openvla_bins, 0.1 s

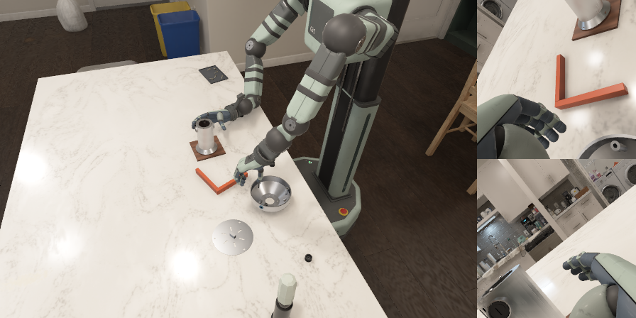R -111 -121 1233, -23 68 -70, -97 -16 17, 81, tips 13 -20 98, 17 100 97, 4 104 95, -10 106 92. L 39 63 1020, 13 73 67, 97 6 -25, 34, tips 13 -16 104, 18 -62 105, 3 -63 105, -10 -63 102. Base. Camera 1613, -1 -71 -70

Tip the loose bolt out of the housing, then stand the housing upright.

128 130 127 128 128 128 255 128 128 128 128 128 128 128 128 128 128 128 128 128 128 128 128 128 128 107 128 128 128 128 128 128 128 128 128 128 128 128 128 128 128
